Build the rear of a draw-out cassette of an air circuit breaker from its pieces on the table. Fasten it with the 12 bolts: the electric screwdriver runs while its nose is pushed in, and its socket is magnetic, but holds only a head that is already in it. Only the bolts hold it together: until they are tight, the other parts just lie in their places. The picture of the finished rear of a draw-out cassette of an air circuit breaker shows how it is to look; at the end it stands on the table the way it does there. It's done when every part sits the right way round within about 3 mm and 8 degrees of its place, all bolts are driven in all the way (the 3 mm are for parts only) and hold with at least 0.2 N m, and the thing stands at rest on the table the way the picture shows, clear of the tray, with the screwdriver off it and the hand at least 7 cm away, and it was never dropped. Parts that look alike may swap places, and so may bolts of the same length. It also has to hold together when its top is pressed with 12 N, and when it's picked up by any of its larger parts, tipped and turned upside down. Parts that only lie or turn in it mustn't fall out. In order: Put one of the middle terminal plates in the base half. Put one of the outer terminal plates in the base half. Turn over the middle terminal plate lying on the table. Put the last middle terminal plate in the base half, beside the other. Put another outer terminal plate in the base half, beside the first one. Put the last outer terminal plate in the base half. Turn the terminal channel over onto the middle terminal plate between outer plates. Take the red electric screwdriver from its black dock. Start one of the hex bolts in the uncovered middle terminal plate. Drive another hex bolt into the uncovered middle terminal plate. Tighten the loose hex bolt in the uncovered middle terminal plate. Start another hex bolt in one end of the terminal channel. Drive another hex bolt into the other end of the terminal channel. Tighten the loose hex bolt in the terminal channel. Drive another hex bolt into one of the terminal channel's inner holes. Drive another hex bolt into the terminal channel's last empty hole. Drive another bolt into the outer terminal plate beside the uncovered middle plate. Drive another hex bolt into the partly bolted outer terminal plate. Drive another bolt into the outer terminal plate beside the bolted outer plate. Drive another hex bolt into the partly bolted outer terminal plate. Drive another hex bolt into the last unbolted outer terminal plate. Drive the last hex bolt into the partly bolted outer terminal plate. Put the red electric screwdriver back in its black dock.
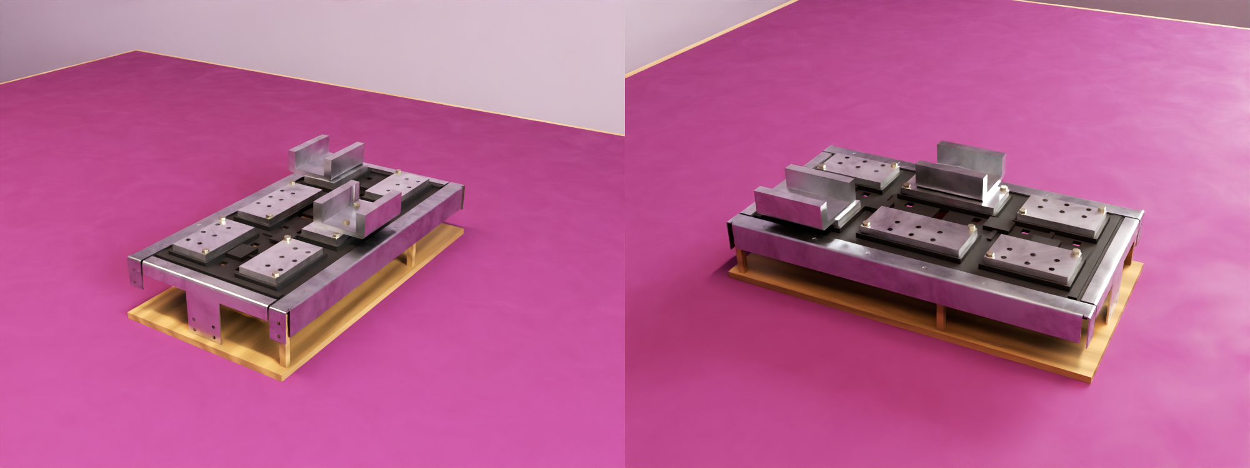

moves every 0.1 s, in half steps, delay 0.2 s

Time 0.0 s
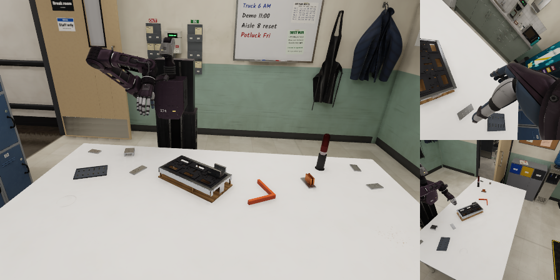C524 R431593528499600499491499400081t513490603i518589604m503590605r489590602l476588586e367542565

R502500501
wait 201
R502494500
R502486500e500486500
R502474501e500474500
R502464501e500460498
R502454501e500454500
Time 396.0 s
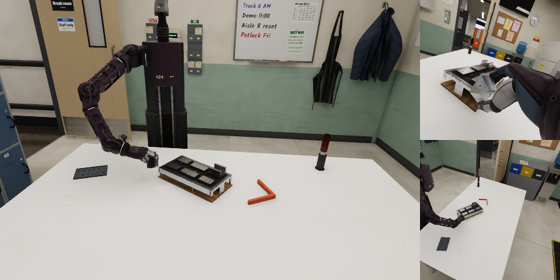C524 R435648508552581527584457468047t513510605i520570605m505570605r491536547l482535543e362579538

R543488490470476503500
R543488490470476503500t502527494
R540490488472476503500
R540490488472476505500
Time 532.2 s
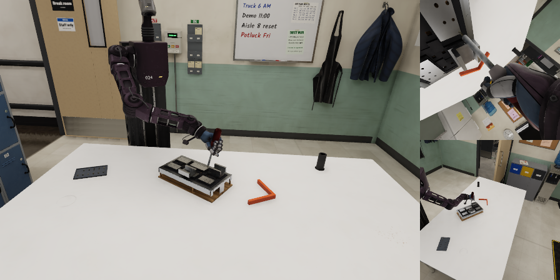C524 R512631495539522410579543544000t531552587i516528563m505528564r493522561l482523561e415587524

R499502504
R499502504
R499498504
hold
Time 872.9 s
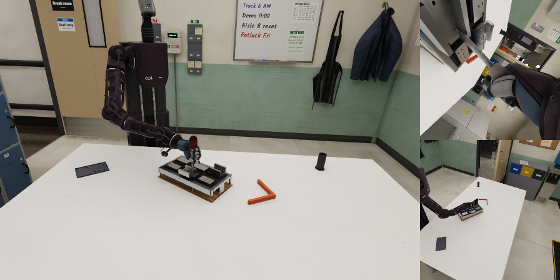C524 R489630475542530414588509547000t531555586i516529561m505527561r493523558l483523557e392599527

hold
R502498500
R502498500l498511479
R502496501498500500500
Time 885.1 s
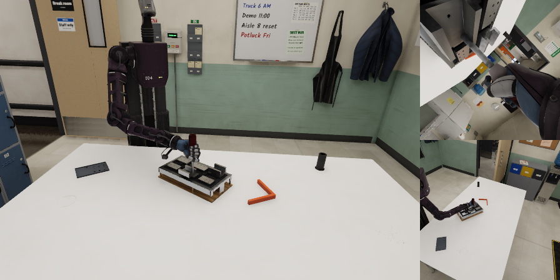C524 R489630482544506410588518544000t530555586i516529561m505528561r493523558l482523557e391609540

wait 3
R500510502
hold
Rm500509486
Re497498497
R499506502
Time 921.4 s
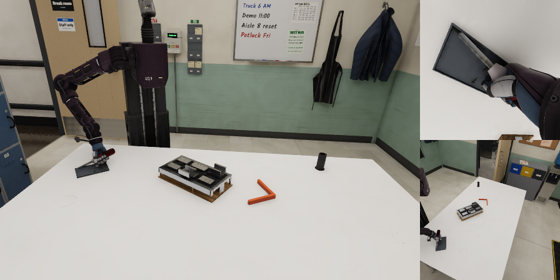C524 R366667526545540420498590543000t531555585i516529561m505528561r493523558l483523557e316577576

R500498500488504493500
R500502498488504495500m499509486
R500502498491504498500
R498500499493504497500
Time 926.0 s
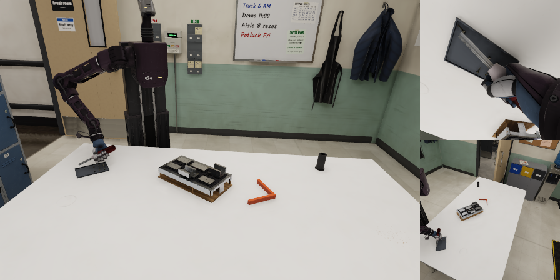C524 R367660524542525413505595530000t530555586i516529561m505528561r493523558l483523557e315575578

hold
hold
hold
hold
Rt498503498i501509484
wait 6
Rm501509486
hold
hold
Ri502509484
Rt498503499l500511479
Rm500509486
hold
hold
Rm499509487
hold
Rl499511479
hold
Rr498513490
hold
Rt498504498
Rm500509486
Rl498511480
R502506501
R504512499
R503520497
R501522496502500500500
R501516496t498504497
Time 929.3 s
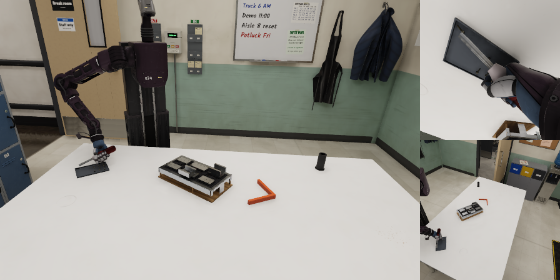C524 R367661524542525413505595530000t531555586i516529561m505528561r493524558l482523557e315576579

R500506492r499513489
R504500489
R503498487
R500500490l499511480
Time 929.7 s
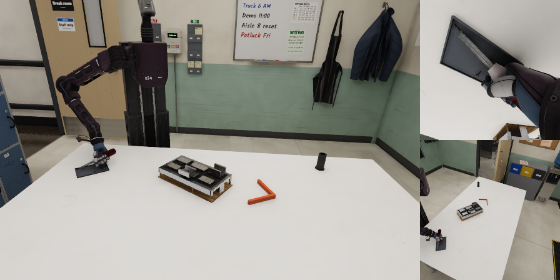C524 R367665523542525413506595530000t530555585i516529561m505528561r493524558l482523557e317579579

R495502495
R494500501
R497498505
R499498506
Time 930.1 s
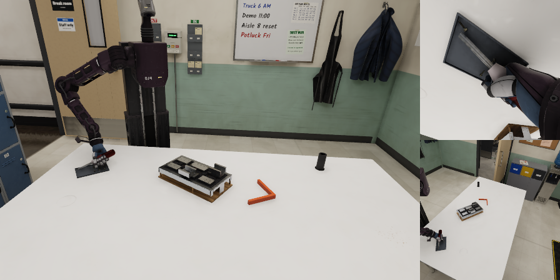C524 R367665521542525413506595531000t530555585i516529561m505528561r493524558l482523557e317579577

R500500508
R500500510r498513489
R502498510
R505496505t498503499
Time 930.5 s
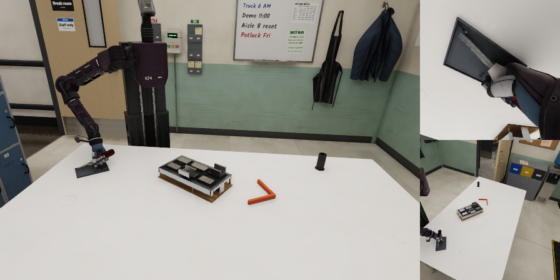C524 R366665522542525413506595531000t530555585i516529561m505528561r493524558l482523557e317578578

R508496500
R511496502
R510496506
R505496519502492501500t498504498
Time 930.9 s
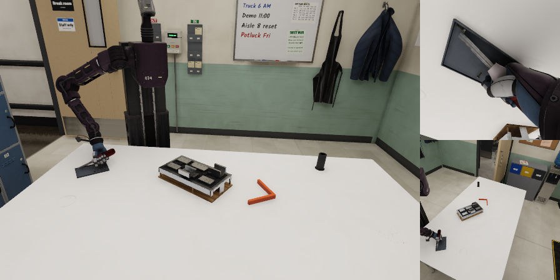C524 R367665523542525413506595531000t530555586i516529561m505528561r493523558l482523557e317578579

R500496533502482501500
R499498529502484500500
Ri502509483
R501498504500498500500
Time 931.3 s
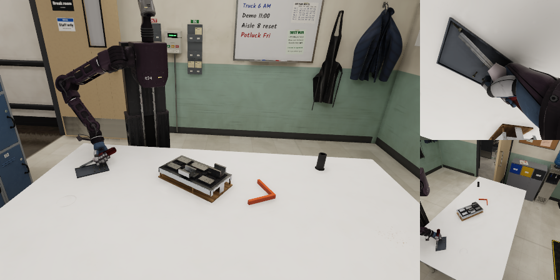C524 R367664527547526416503595531000t531555586i516529561m505528561r493523558l482523557e316577580

R502498500
hold
Rl500511479
hold
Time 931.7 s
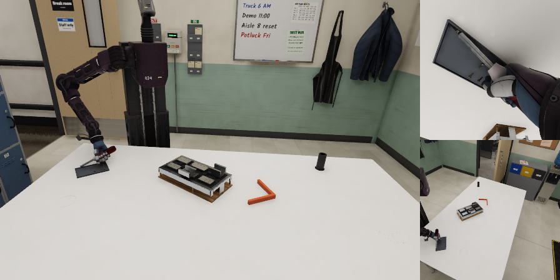C524 R367664529550526417503595531000t531555586i516529561m505528561r493523558l482523557e316576582

hold
hold
Rt498504497
hold
Rl499511479
Rr498513489
hold
hold
hold
hold
Rl498511480
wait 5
Ri501509484
hold
Rl499511480
hold
hold
Rm501509486
hold
R502500500500502500500
R501502496498506500500m500509486
R500502492496508501500
R500502490494510499500
R498502492494508499500
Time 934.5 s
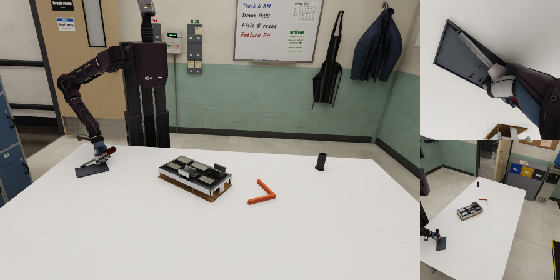C524 R367665528548525416504595530000t530555585i516529561m505528561r493523558l482523557e316577583

R497502497498504500500
R498502499i502509483
R496502499504500501500
R496502499507500503500m499509486
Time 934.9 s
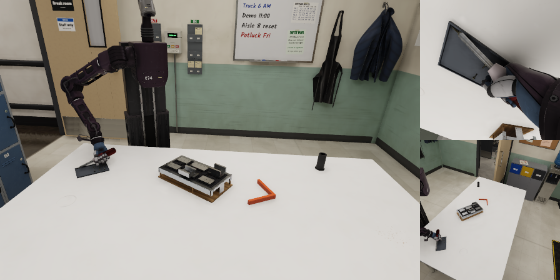C524 R366665527544521413505596526000t530555585i516529561m505528561r493523558l482523557e318580587

R496502499508500500500
R498500500508498498500
R500500502t498504498l500511479
R503502503504500499500
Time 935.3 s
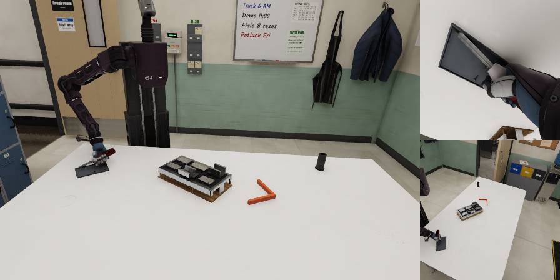C524 R366665526545525414504595530000t530555585i516529561m504528561r493523558l482523557e317579583

R505504503509498502500m500509486
R503504503515496505500
R501502504514496505500
R500500502509498504500
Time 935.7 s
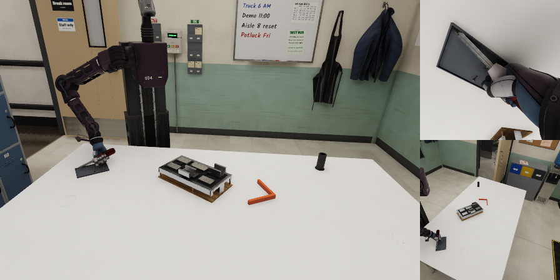C524 R366666527546529416501594534000t530555585i516529561m504528561r493523558l483523557e316577579

R499500502509498502500
R499500502l499511480
R500502502504500501500
R503502503504500501500
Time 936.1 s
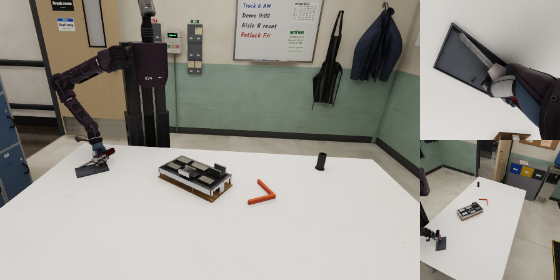C524 R366667527548536420498592540000t530555585i516529561m504528561r493523558l483523557e315574571

R503502505511498502500
R503500505515496501500
R501500504515496501500
R499498502512498499500i502509484
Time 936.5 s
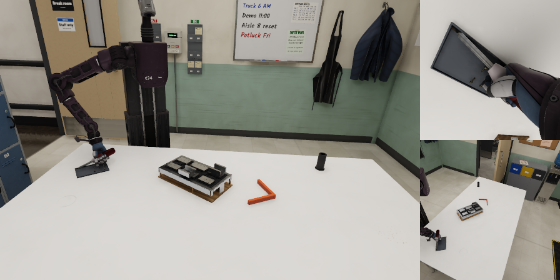C524 R366667528548540422496590543000t530555585i516529561m504528561r493523558l483523557e315573567

R496500501510498500500l498511480
R498502500508498500500t498505498
R500502502
R503500503504500499500
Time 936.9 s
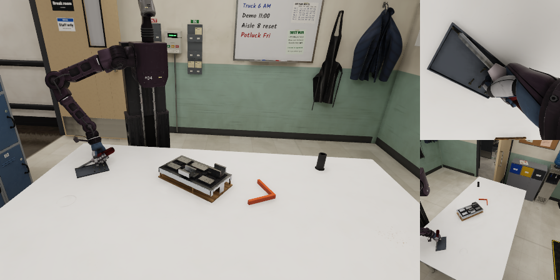C524 R366667528550546427494587550000t530555585i516529561m504528561r493523558l482523557e315570561

R503500505510498500500t498505497
R503500503515496501500
R501498504514496499500m501509486
R500498502512498497500
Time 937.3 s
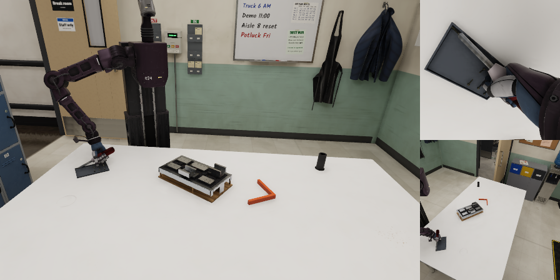C524 R366668529551550430491584553000t531555586i516529561m504528561r493523558l482523557e316569557

R498500500510498498500l499511480
R498502500508498500500m500509486
R500502502
R503500503504500499500
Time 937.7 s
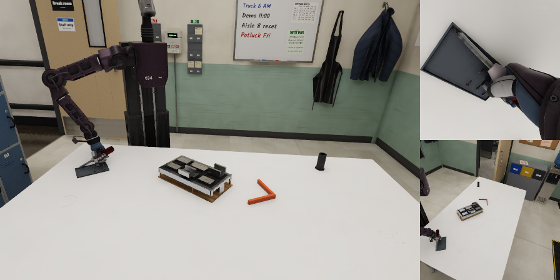C524 R366668529553555435489580559000t531555586i516529561m505528561r493523558l482523557e317566552

R503500505510496500500
R503500505514494499500t498505496
R500500502513496501500
R500500500510498500500
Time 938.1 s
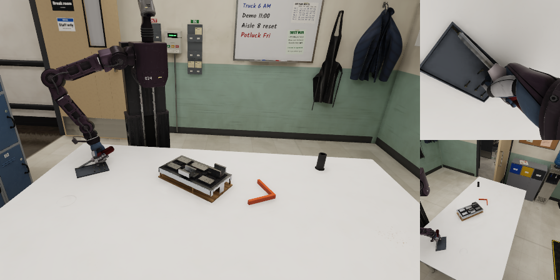C524 R366668530553559439486577562000t531555586i516529561m505528561r493523558l482523557e318565549

R498500500510498498500
R499498502508498498500
R499500502508498498500t498504498m499509486
R499500502506496499500
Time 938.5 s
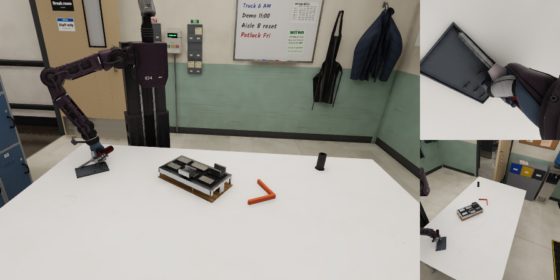C524 R366668530554563444484573567000t530555585i516529561m505528561r493523558l482523557e319563546

R499500502504498499500l500511479
hold
hold
Rt498504498m500509486
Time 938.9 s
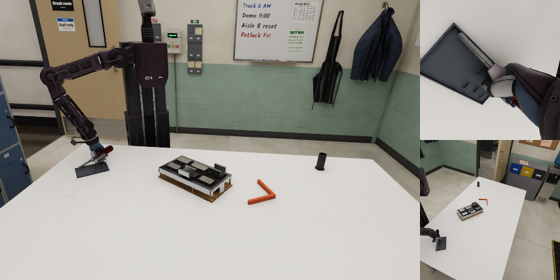C524 R366668530554565447483571569000t531555585i516529561m504528561r493523558l482523557e320563544

R500500502e507496486
hold
Rr499513490
hold
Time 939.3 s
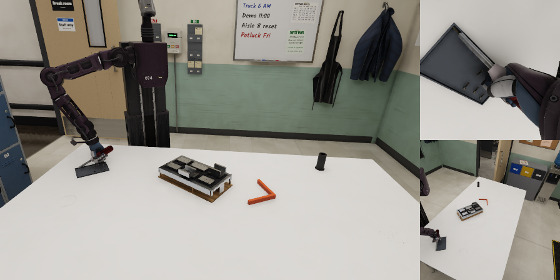C524 R365668530554565447482571569000t531555585i516529561m504528561r493523558l483523557e320562543

Rl499511480
hold
hold
hold
Rr498513489
Rt498504498
Rl498511480
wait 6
R502494501
R503488503l499511480
R504480507
R506474509
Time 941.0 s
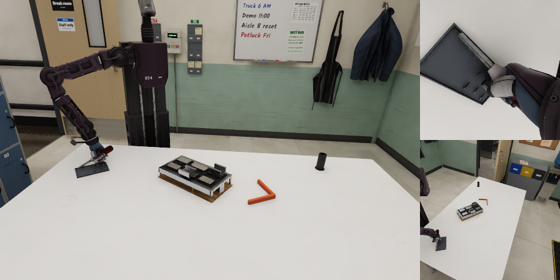C524 R365668530554565447482570569000t531555586i516529561m504528561r493523558l482523557e321562542

R504472509
R504474509
R502482508
Rm501509486
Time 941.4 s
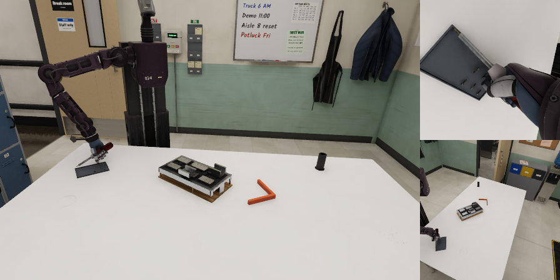C524 R366663531555565447483571569000t531555586i516529561m504528561r493523558l482523557e319558543

hold
hold
Rm500509486
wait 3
Rl500511479
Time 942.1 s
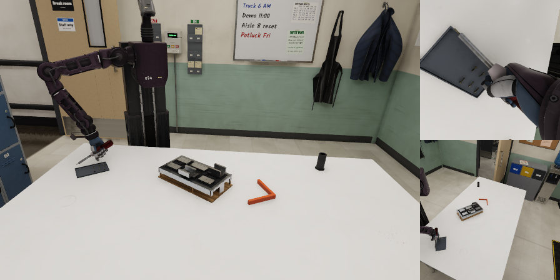C524 R366661532555564447483571569000t531555586i517529561m505528561r493523558l482523557e319556543

Rm499509486
Ri501509484
hold
hold
hold
Rl499511480
hold
Rm500509486
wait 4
Rl498511480
Rt497503498
hold
Ri502509483
hold
hold
Rt498504498
hold
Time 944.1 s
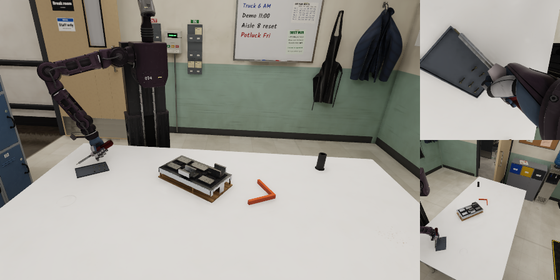C524 R366661532555564447483571569000t530555585i516529561m505528561r493523558l482523557e319556543

hold
hold
Rl499511480
hold
hold
hold
hold
hold
Rt499504498
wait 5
Ri502509484
hold
Rl500511479
R504496501t498505497
R512490497501502498500
R521482493501502496500
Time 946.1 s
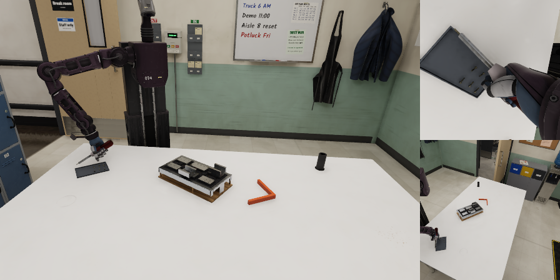C524 R366661532555564447483571569000t531555586i517529561m505528561r493523558l483523557e319556543

R533474490501504494500
R546466485501506494500
R557456478502508489500
R565448472501508487500l499511480
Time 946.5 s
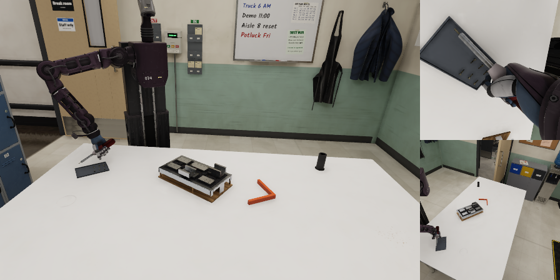C524 R371658530556563446488571569000t531555585i517529561m505528561r493523558l483523557e319555542

R573440470503508485500
R579436471503508485500
R580438473503510485500r498512489
R580442475503510485500
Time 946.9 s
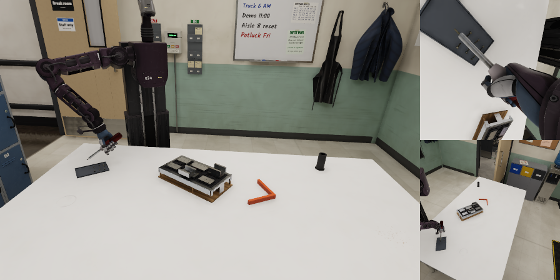C524 R384647524558558443498571571000t531555585i517529561m505528561r493523558l483523557e319554541

R582450474502510483500t498504497l498511480
R588454471502512483500
R592462470502512483500
R594466470502512481500
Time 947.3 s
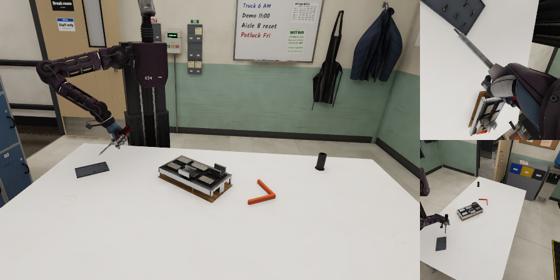C524 R401635518560552440511569572000t531555585i517529561m505528561r493523557l482523557e321555539

R597468469502512481500
R597468469502512481500t498503498
R598466471502512483500l499511480
R594466472502512483500t498503499
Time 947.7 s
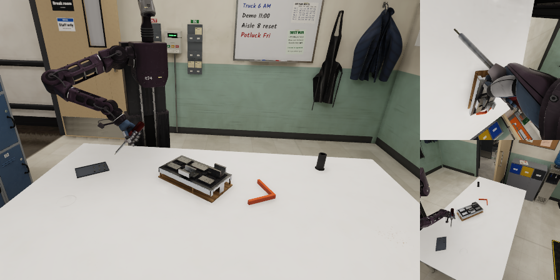C524 R420629512561546435526565571000t531555585i517529561m505528561r493523557l482523557e328565533

R594466470502512481500r499513489
R594466470502512481500
R594468470502512483500
R591472468500512484500
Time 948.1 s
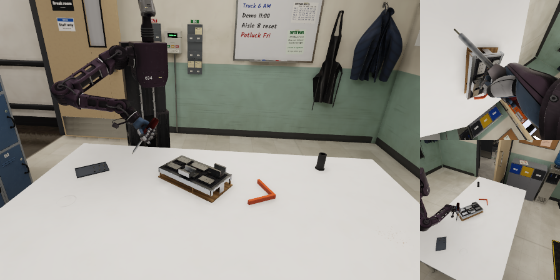C524 R439622505561539431540560569000t531555585i517529561m505528561r493523557l482523557e340576527

R591482466502512481500
R592492464502512481500
R594504463502512481500
R595510465502512483500t498504498
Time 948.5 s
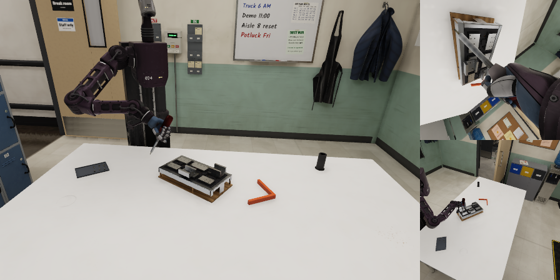C524 R458617498559532426553553566000t531555586i517529561m505528561r493523557l482523557e354585523

R593512468502512483500
R584510474500510484500r498513490
R573510479501508485500
R560510484501508487500
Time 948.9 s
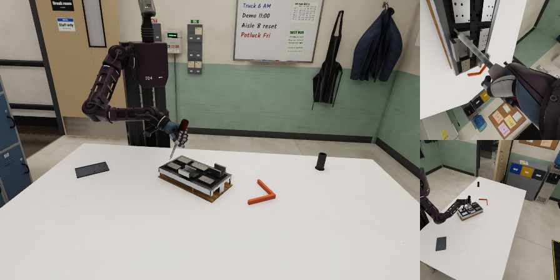C524 R477619490556526422565545562000t531555586i517529561m505528561r493523557l482523557e372593523

R543514490500506492500
R526518496501504496500
R512522499500502498500
R504524501
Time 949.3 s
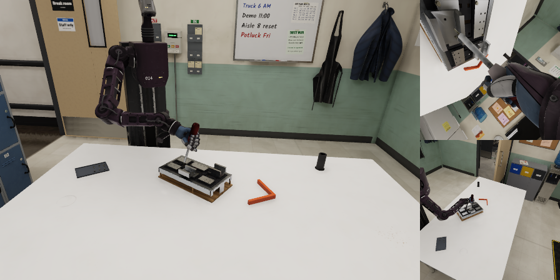C524 R489621486554522419571539559000t531555586i517529561m505528561r493524558l482523557e385597525

R499524502500500500500
R497518503i501509483
hold
hold
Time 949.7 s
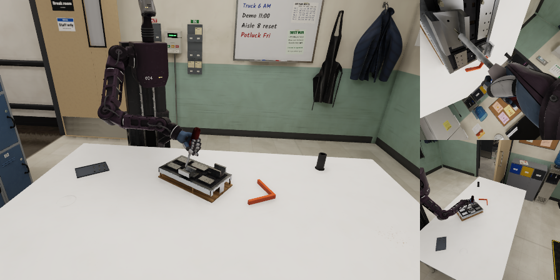C524 R489626486554522419572538558000t531555586i517529561m505528561r493524558l482523557e387599526

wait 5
Rl500511480
hold
hold
hold
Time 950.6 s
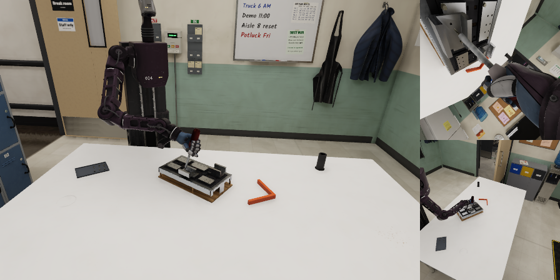C524 R489627486554522419572538558000t531555586i516529561m505528561r493524558l482523557e387599527

Rl499511480
Ri502509484
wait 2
Rr498512489
hold
Rt498505497
hold
R501500504l498511480
R497504505
R496508507
R495508505500500502500
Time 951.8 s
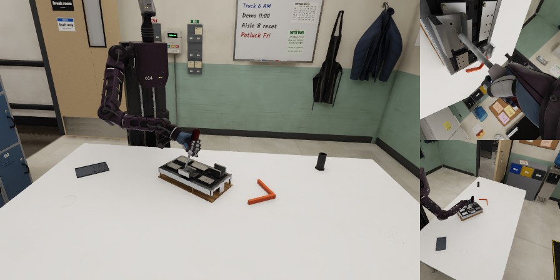C524 R489627486554522419572538558000t531555585i516529561m505528561r493523557l482523557e387599527

R497506505
R499504502m501509486l499511480
R500504502
R500502502r498513490
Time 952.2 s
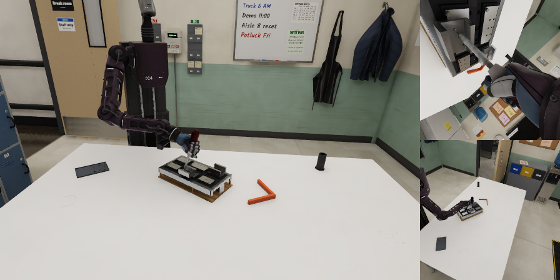C524 R488629486554522419572539558000t531555585i516529561m505528561r493523557l482523557e386600527

R501498504t498504498
hold
Rm500509487
hold
hold
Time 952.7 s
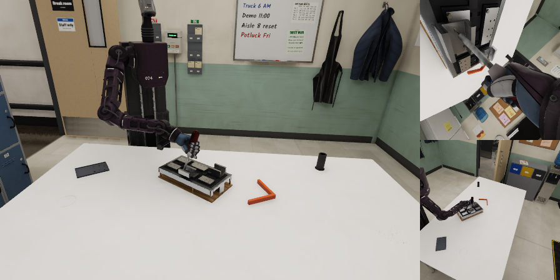C524 R488629486554522419571539558000t531555586i516529561m505528561r492523558l482523557e386600527

Rm499509486
Rt497504497
hold
Rr499513489
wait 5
Rl500511480
Rt498503499
Rm500509487
Rl499511480
R502500501500502500500
R503500503
R503500505r498513490
R503500503
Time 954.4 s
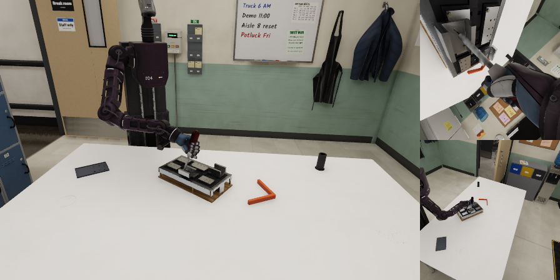C524 R488629486553522418572539558000t530555586i516529561m505528561r493523557l483523557e386600528

R503498503
R502498501
R502496501
R504498501
Rt499504498
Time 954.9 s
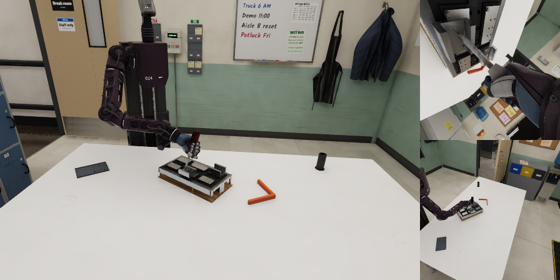C524 R489630486553522418572539557000t530555586i516529561m505528561r493524558l483523557e387600528

R494494501500500492500
R484490504500500484500
R478488503501500477500
R478488503500500475500l498511480
